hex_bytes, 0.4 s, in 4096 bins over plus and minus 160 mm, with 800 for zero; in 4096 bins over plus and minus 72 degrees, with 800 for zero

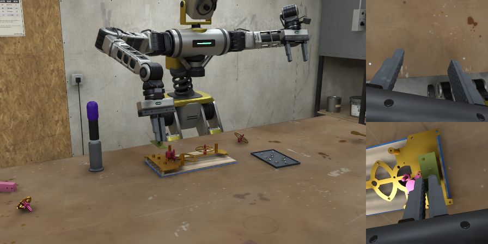R -74 352 1150, 13 96 -26, -90 0 -44, 7. L 484 150 1619, 10 91 -41, -97 0 -23, 62. Base. Camera 450, 0 25 97, 100 1 0

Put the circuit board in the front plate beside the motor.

7F4801825800800800FFE8008008008008008006F3800800800
